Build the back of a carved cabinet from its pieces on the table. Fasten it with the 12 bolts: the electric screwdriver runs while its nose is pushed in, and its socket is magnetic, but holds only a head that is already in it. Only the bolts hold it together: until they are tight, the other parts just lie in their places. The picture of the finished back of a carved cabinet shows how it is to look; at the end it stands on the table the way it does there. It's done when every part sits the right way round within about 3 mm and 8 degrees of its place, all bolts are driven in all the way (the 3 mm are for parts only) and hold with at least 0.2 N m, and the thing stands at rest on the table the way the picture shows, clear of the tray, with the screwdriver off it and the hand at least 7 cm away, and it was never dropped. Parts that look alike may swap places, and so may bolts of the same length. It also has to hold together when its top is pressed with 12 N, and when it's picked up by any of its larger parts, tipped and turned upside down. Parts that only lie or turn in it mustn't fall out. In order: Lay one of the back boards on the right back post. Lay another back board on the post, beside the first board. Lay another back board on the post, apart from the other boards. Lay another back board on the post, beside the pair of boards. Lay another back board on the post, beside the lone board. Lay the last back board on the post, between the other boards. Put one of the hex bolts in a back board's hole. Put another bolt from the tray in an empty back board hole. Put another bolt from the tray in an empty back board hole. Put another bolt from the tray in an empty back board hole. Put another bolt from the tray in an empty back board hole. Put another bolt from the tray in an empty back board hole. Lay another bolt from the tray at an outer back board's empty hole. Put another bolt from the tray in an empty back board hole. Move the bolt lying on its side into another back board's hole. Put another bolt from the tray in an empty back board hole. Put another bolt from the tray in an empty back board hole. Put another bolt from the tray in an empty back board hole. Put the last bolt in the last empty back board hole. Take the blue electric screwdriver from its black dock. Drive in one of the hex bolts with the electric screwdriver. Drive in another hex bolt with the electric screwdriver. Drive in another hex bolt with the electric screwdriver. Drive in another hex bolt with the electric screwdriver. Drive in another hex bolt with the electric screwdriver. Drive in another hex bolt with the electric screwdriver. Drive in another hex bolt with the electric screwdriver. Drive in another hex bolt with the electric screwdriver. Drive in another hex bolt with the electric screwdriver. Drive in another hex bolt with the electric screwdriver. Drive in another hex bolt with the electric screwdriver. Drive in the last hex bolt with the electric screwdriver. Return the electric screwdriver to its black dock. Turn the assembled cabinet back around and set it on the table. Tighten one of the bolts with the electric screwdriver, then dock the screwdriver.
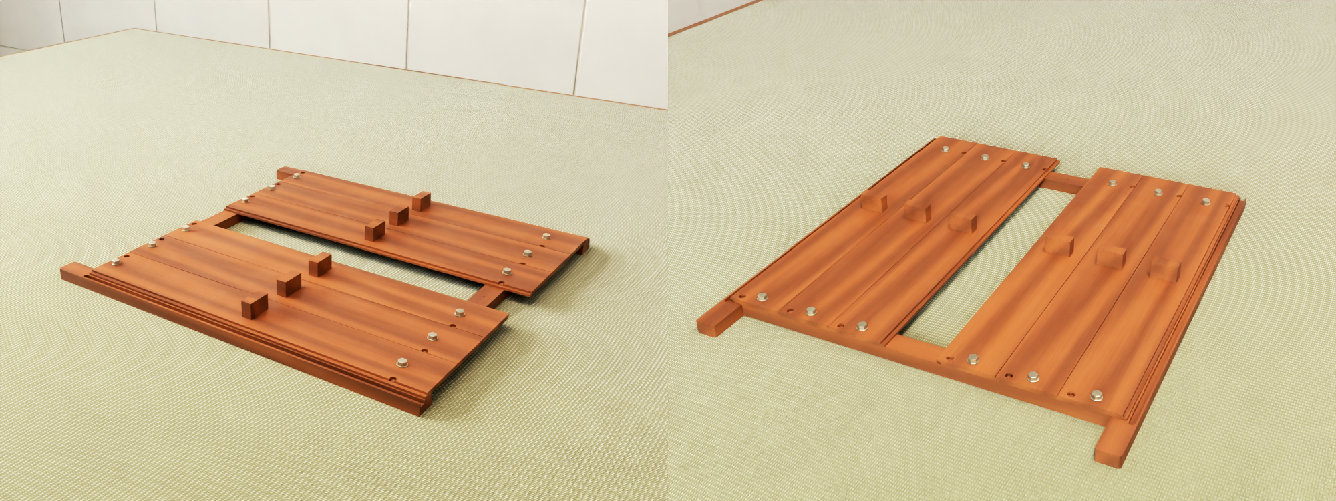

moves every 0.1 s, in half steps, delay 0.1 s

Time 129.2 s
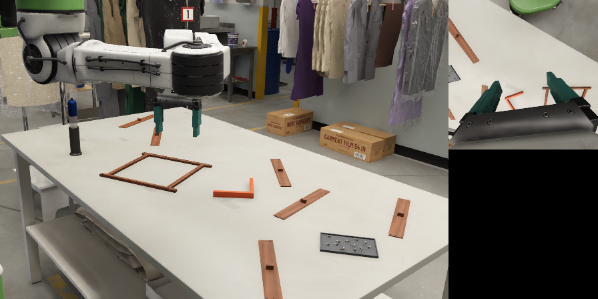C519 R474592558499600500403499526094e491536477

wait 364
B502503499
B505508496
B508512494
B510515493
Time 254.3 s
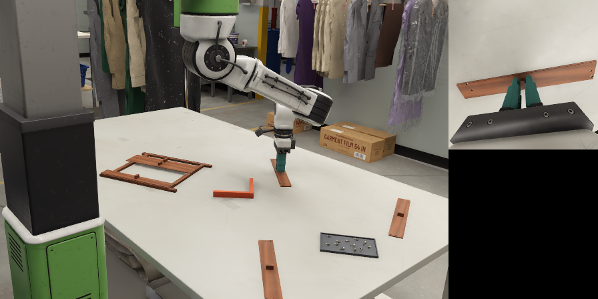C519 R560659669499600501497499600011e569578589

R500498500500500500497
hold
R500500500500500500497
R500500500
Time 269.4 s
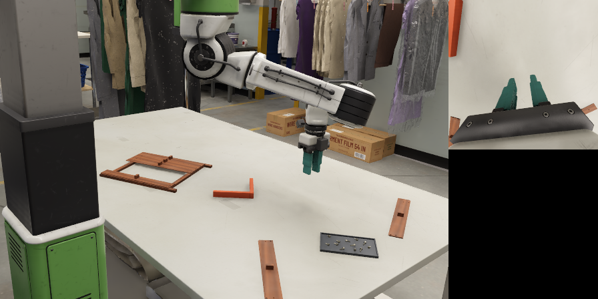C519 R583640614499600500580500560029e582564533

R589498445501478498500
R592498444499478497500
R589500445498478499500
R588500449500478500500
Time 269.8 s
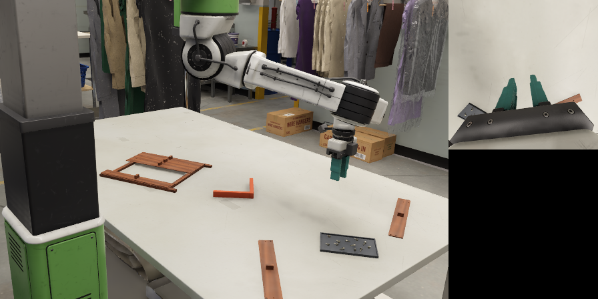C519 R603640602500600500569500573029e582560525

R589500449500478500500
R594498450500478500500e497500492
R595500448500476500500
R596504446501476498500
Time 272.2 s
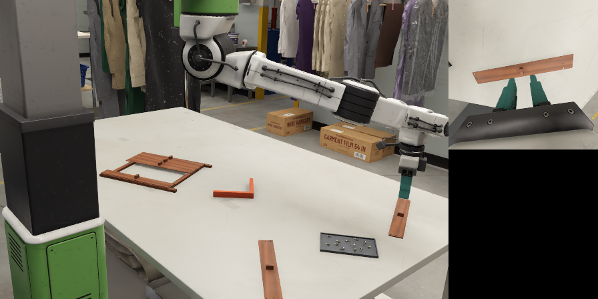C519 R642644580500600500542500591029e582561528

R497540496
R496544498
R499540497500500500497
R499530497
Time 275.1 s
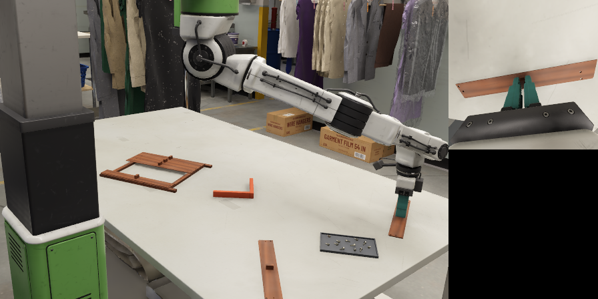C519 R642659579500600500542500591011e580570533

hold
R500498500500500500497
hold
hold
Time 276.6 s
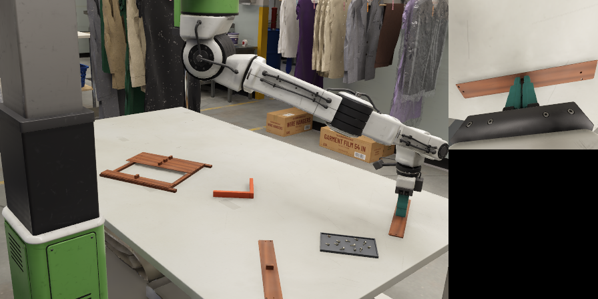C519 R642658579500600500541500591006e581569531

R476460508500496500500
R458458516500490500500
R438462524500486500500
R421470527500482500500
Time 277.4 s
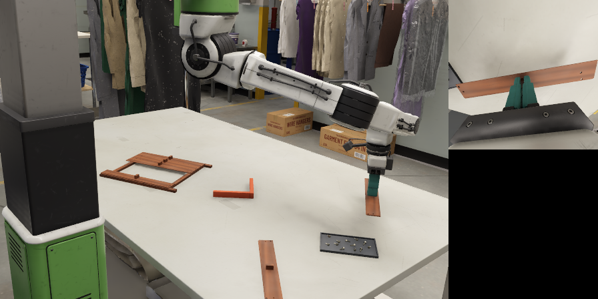C519 R617645587500600501524499597006e579561518

R397490539500478500500
R397494539500478500500
R397496537499476502500e504506513
R397496539501476503500
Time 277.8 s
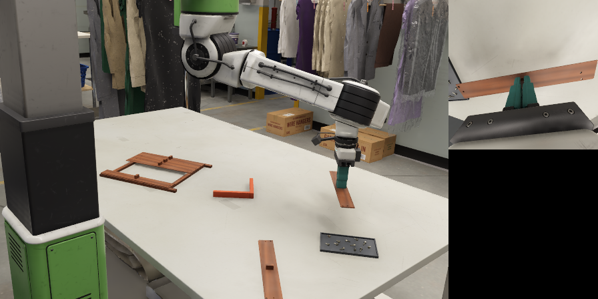C519 R595643595501600500508500600006e579559517

R397494539501478503500
R398494540500478500500
R399496538500478500500
R395496538499478502500e511516553
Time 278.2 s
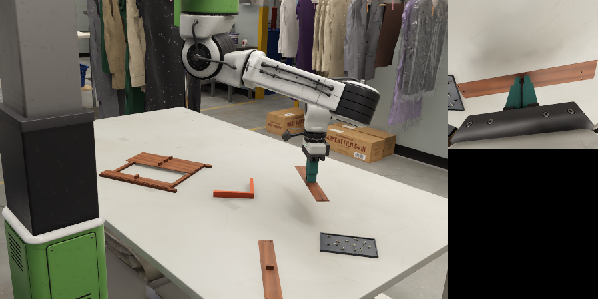C519 R573642603500600501490499600006e581561524

R396496536499478502500
R401494534500478500500
R402494532500478500500e505520573
R399498533500478500500
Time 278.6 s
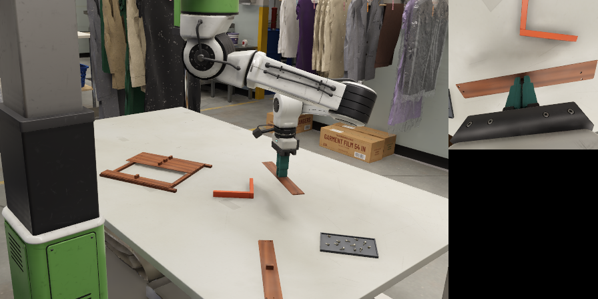C519 R551641611500600500474500596006e583564537

R396498536499478502500
R397498539499476502500e489528600
R397500541502476501500
R396500540502478501500
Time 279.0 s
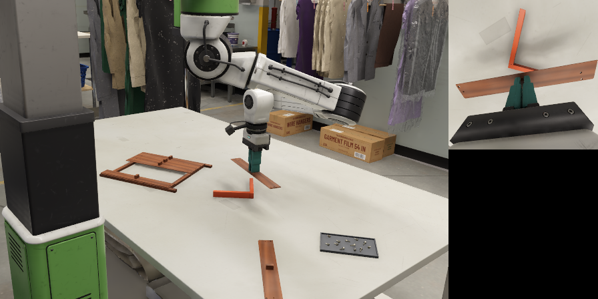C519 R529641619499600500457500591006e582569557

R394500540500478500500e462530613
R397502539500478500500
R398502535500478500500
R400502532500478500500
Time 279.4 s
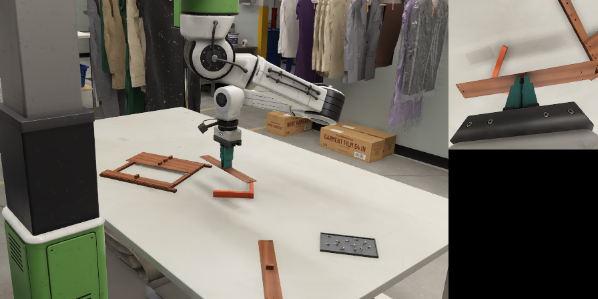C519 R506641627500600500443500582006e574575581

R399500533502478501500e436520593
R401502534502478501500
R398504535500478500500
R397504534500476500500e415512582
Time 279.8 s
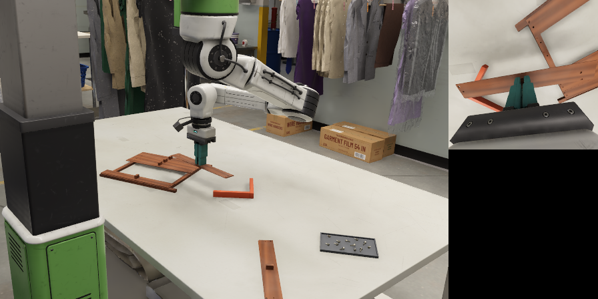C519 R484641634500600500430500571006e561579602

R397506534502476501500
R400508536502478501500
R402510537502480501500
R402514537501480503500
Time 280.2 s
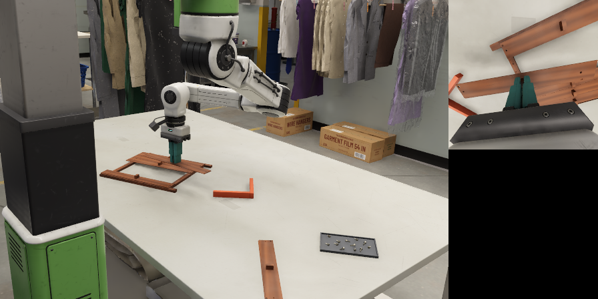C519 R462643642500600500419500558006e541580619

R409518532499480502500e412506540
R420522528500482500500
R440522521502486501500
R463516515502492501500
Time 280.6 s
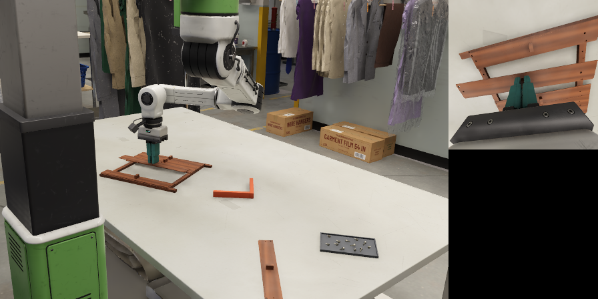C519 R442647649500600499411500546006e522581629

R483510507502496501500
hold
hold
hold
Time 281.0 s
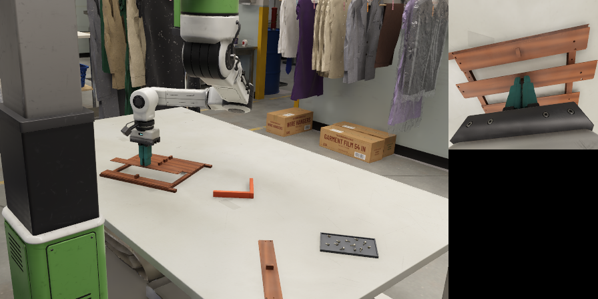C519 R437650651500600500409500542006e517581630

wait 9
R499502497
R497506494
R496510491
R495514488
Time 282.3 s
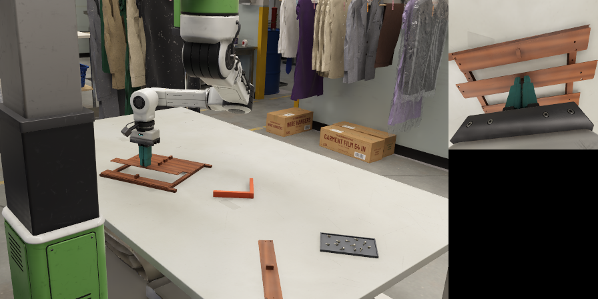C519 R437650650499600500409499542006e517582630

R494516486
R494516486
R497514489
R497512494
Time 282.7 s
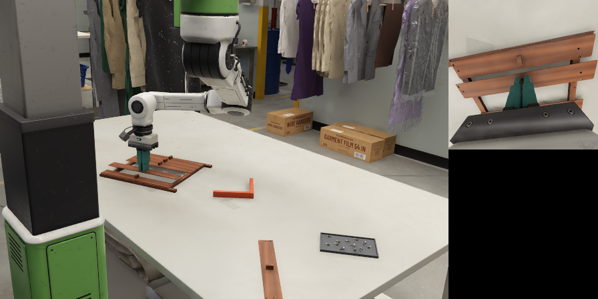C519 R436654647500600500409499542006e516584629

R497508496
R498506499
R500504500
R500504500
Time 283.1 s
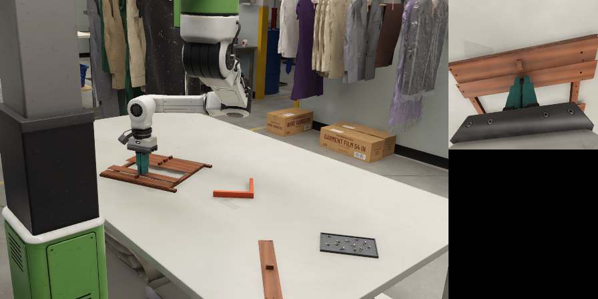C519 R435656647499600500409499542006e515585629

R500504500
hold
R500502500
hold
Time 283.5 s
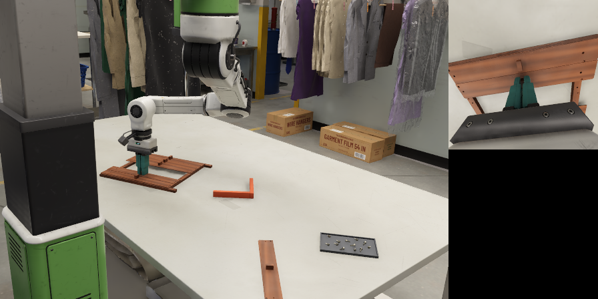C519 R435657647499600500409499542006e515585629

R500502500
hold
hold
R500502500
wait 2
R501502498502500501500
hold
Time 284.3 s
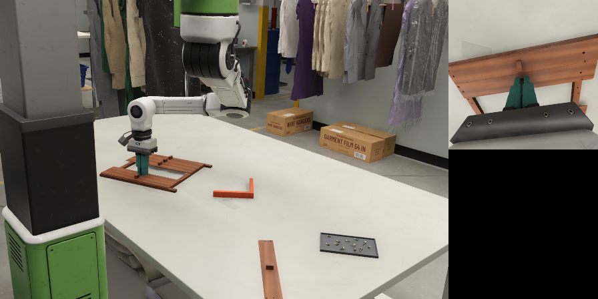C519 R435657647499600500409499542006e515585629

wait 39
R500502500500500500512
hold
hold
hold
hold
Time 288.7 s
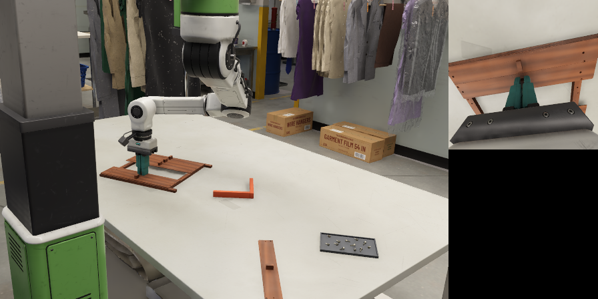C519 R435657647499600501409499542013e515585628

hold
hold
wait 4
R499494497
R499488497500500500511
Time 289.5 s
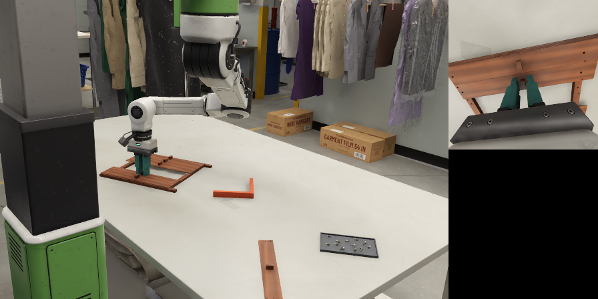C519 R435657647499600501409499542018e515585628

R501472498e504494502
R502454501
R500444500
R498440499
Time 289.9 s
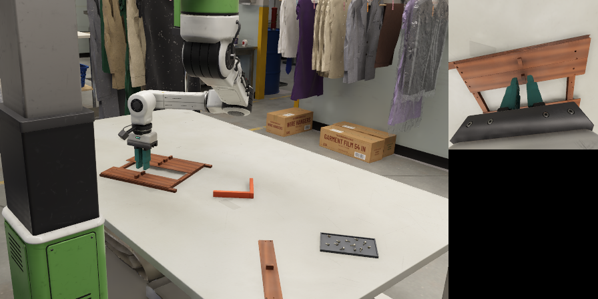C519 R435650647499600501409499542018e516583629

R498452499
R498468499
R500484500
R500494500
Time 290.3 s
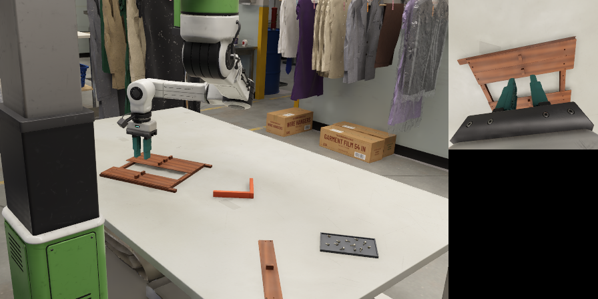C519 R435641646499600501409499542029e517578632

hold
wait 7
B498500500
B488500500
B473500500
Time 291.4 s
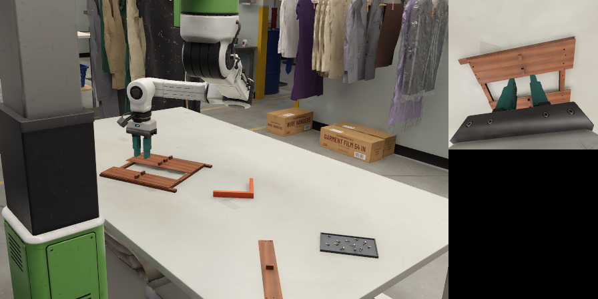C519 R435641646499600501409499542029e517578632

B460500500
B453500500
B453500500
B460500500
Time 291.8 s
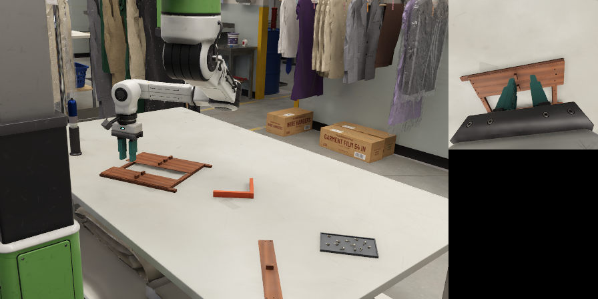C519 R422641636499600501409499542029e504578621

B472500501
B486500501
hold
hold
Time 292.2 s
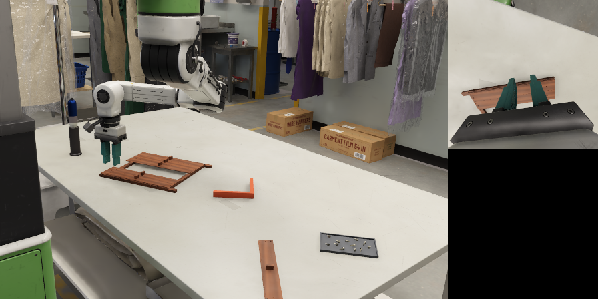C519 R412641628499600501409499542029e494578613

hold
hold
hold
hold
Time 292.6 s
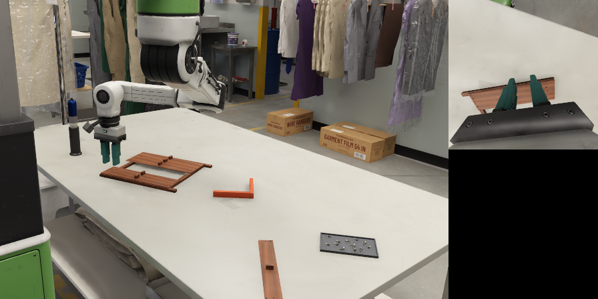C519 R412641628499600501409499542029e494578613

hold
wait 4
R505500503
R514498507500502500500
R527498514502504501500
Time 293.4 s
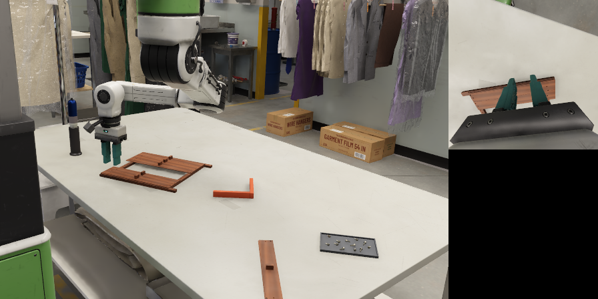C519 R414641629499600501410499543029e495578613

R539498520502504501500
R552498525503506499500
R565498527503508499500
R577496529503508499500
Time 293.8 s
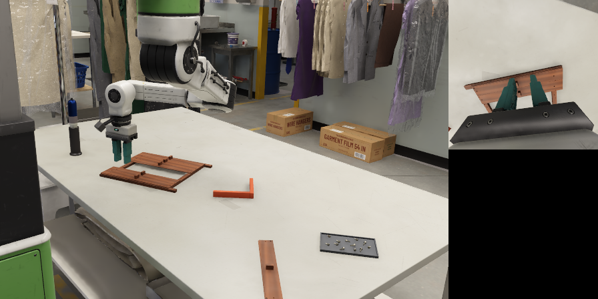C519 R422640633499600502411498546029e502577612

R588496530503510499500
R599498527504512500500
R608498522504512500500
R615498517503512499500
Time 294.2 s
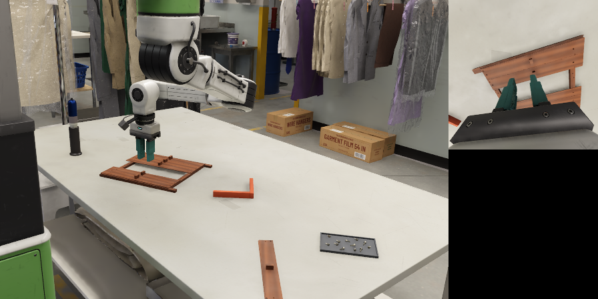C519 R442640639499600505415496553029e517574606

R623498510501514498500e583474444
R628498501503514499500
R631498491504514497500
R631500482502516496500
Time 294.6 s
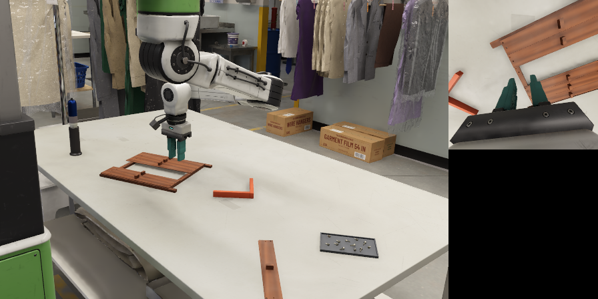C519 R473640640501600508422496562029e539569589

R628498474502516496500
R624500465501514498500
R620500456499514497500
R612500450499514497500
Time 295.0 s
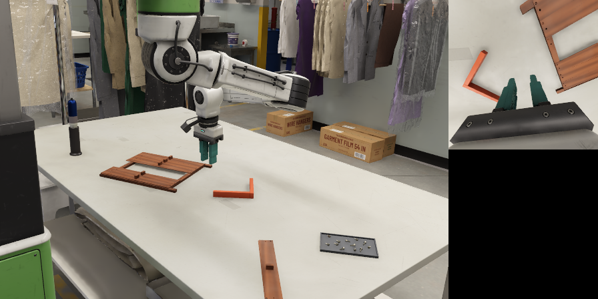C519 R500640633503600508429496570029e553564569

R600500446499514497500
R590500443499514497500
R580500445498512499500
R569500446498510499500
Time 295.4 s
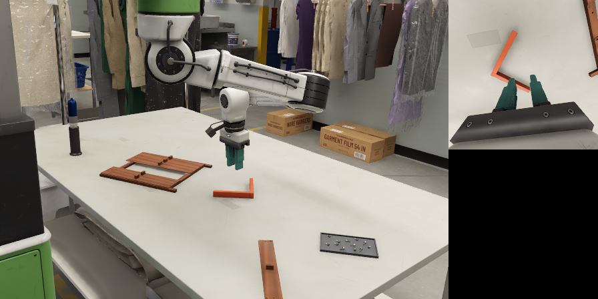C519 R520640621505600507436498577029e561560550

R558500449498510499500
R549500453498510499500
R538500461
R526500471500504500500
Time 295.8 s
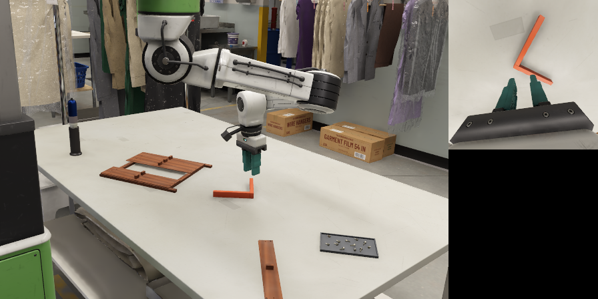C519 R530640612506600506441499581029e563558539

R517500480500504500500
R511500488
hold
hold
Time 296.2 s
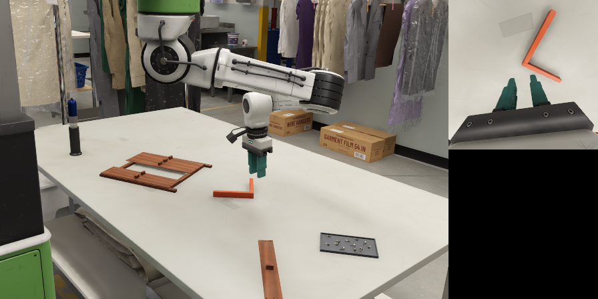C519 R534640608506600506443498582029e563556533

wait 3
R501498498
R505498494500502500500
R512500486500504500500
R520500474500504500500e500502469
R526500464498504499500
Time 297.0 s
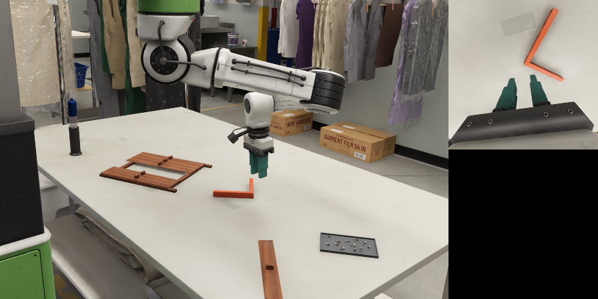C519 R535640607506600506444499583029e563556531

R533500454498508499500
R538500445500510500500
R540502433500510500500
R541500422498510499500e485490416
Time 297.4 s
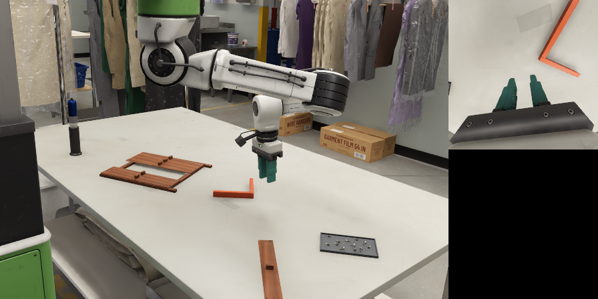C519 R543640595507600505449499586029e563553516

R539500412498512499500
R535502406497514501500
R533502398497516501500e466484401
R527500392499516502500
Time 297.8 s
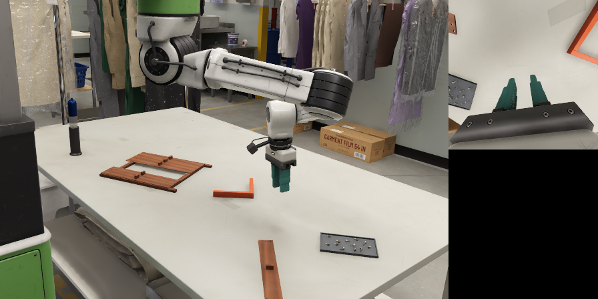C519 R550641579507600503456500590029e559551501

R518500388499516502500
R508500385496518503500e441482402
R501500386498518504500
R492502385498518504500e426482408
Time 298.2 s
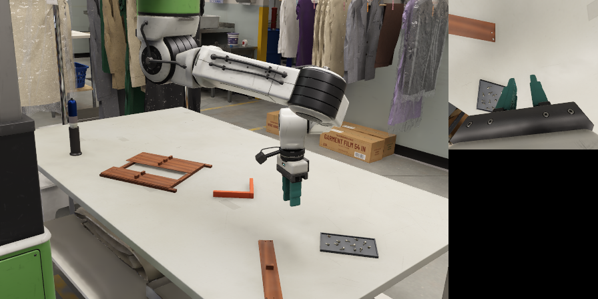C519 R554640552506600501470501595029e544546474

R483502390498516504500
R475500397499516502500e418482424
R469498403499516502500
R465500412500516504500e417484439
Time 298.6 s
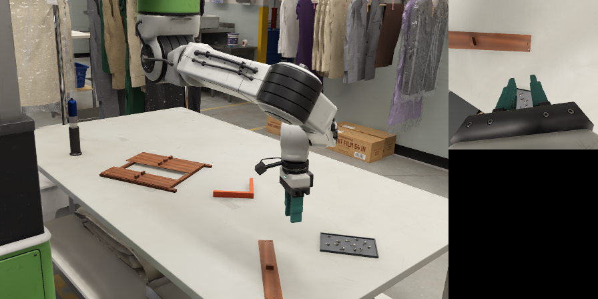C519 R551641531504600500480501598029e531543460

R465500421500516504500
R462498431500514504500e423488458
R462498439501512503500
R465500450501512503500e438490472
